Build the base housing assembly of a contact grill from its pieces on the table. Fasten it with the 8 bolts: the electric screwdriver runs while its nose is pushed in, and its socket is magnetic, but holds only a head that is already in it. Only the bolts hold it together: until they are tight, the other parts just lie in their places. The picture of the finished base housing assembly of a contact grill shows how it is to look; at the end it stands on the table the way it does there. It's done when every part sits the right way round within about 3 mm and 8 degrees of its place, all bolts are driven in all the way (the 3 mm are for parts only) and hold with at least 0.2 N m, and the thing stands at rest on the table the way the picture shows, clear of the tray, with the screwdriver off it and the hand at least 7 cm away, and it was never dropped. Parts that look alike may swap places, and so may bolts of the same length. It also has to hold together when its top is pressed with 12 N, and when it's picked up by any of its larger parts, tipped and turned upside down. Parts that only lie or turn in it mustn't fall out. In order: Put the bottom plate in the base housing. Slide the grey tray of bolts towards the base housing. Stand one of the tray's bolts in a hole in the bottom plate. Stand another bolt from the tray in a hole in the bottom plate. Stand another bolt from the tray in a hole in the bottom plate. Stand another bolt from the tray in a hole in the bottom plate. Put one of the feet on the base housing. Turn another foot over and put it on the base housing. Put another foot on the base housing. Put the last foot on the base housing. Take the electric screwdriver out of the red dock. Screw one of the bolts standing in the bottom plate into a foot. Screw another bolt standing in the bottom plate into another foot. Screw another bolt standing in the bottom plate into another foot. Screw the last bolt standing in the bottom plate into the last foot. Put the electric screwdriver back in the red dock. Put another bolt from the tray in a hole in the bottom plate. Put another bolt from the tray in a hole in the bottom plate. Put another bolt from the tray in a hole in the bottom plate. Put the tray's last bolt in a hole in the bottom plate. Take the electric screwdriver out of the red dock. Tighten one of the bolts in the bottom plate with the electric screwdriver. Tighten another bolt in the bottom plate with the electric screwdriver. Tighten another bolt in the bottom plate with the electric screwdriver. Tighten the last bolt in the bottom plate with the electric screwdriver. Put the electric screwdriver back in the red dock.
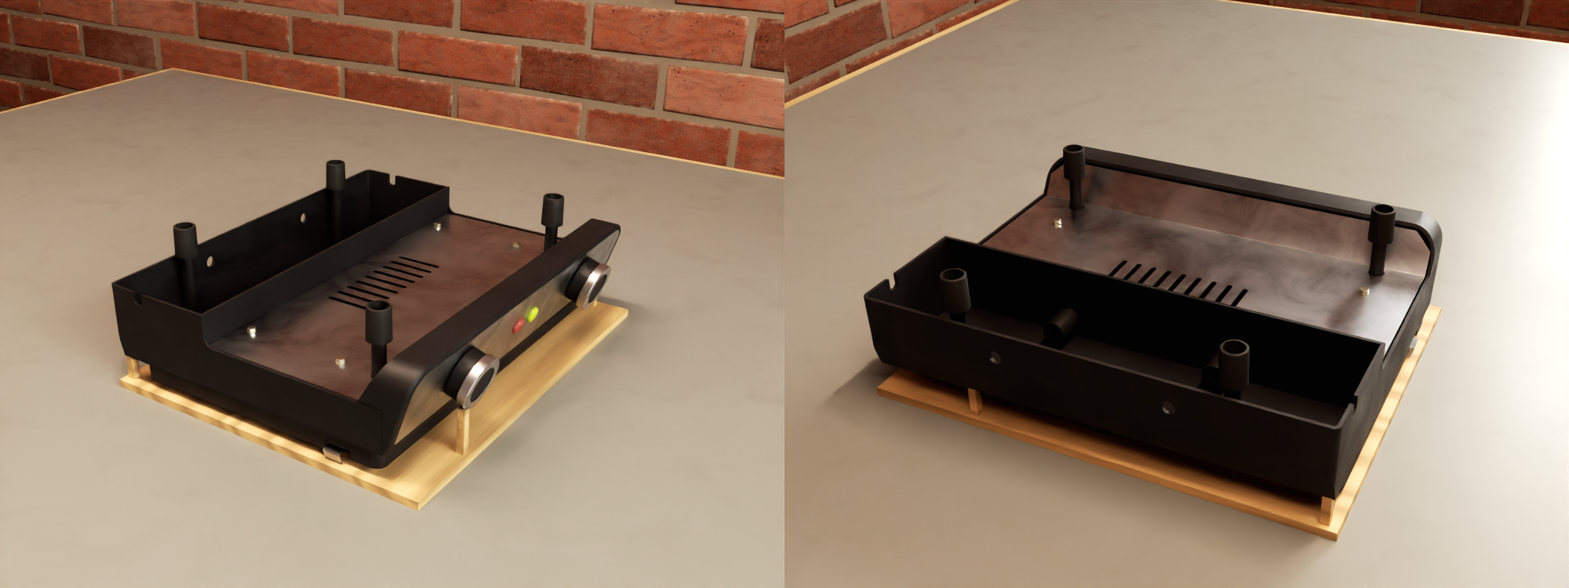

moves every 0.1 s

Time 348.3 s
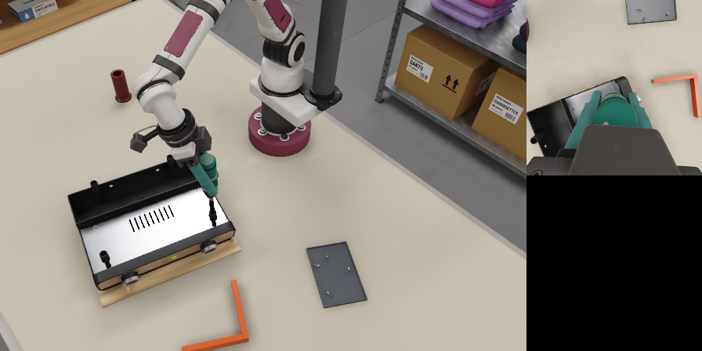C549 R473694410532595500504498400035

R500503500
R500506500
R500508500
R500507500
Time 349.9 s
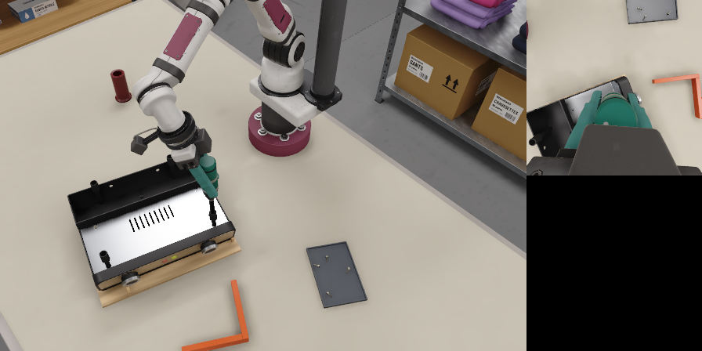C549 R473696410532595500504499400035

R500506500
hold
hold
hold
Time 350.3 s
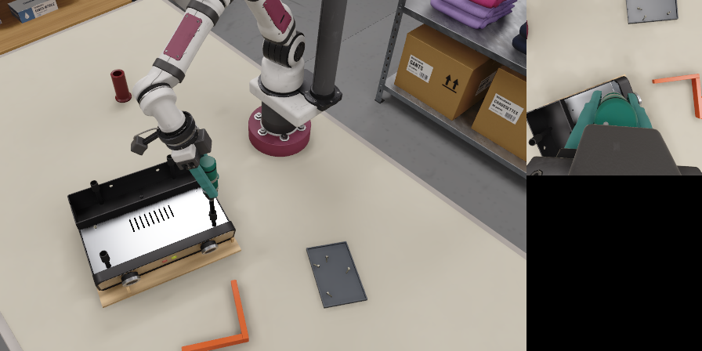C549 R473696410532595500504499400035

hold
hold
R500506500
hold
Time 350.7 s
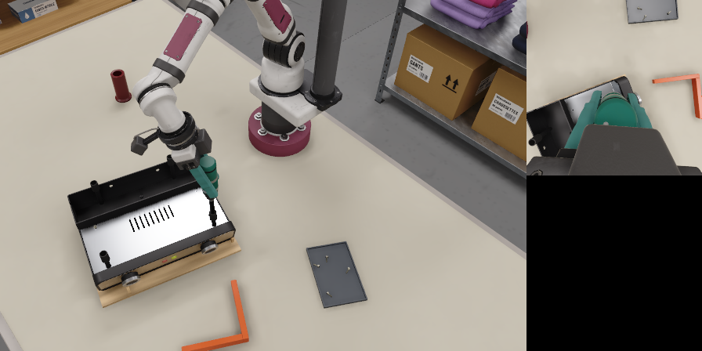C549 R473696410532595500504499400035

R500506500
R500507500
hold
R500506500
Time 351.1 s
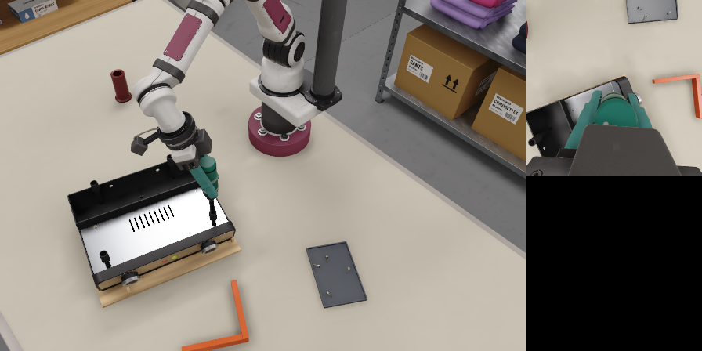C549 R473696410532595500503499400035

hold
R500506500
hold
R500507500
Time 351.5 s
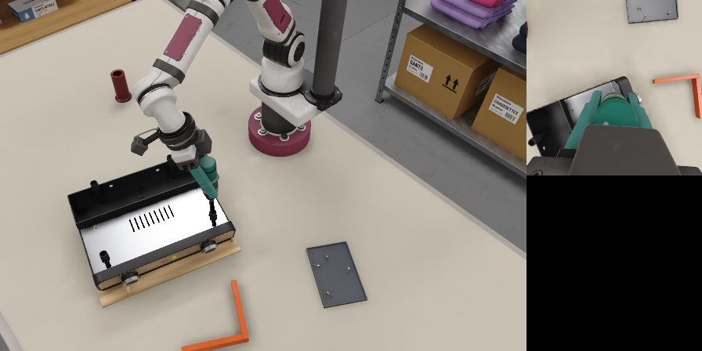C549 R473696410532595500504499400035

hold
R500506500
hold
R500506500
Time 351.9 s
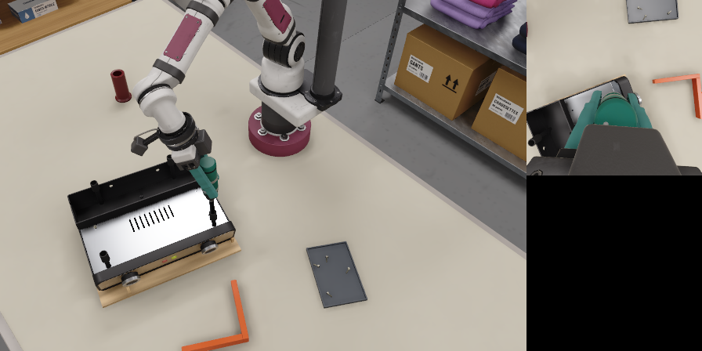C549 R473696410532595500504499400035

hold
R500507500
hold
hold
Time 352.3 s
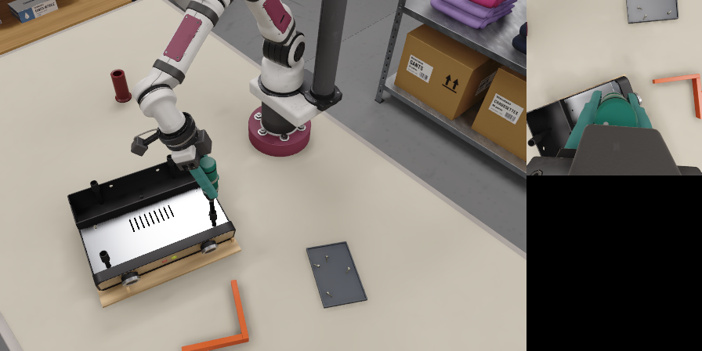C549 R473696410532595500504499400035

R500506500
hold
R500506500
R500507500
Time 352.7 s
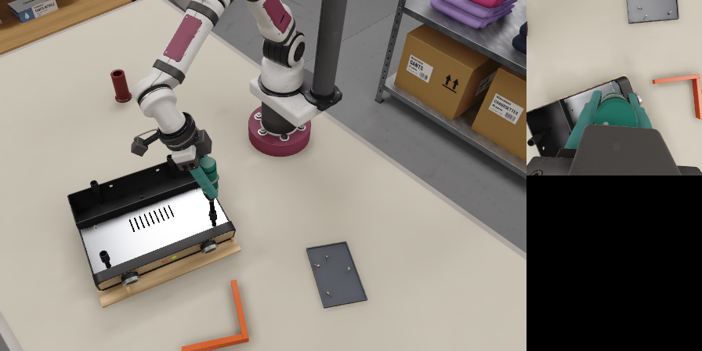C549 R473697410532595500504498400035

hold
hold
hold
R500506500
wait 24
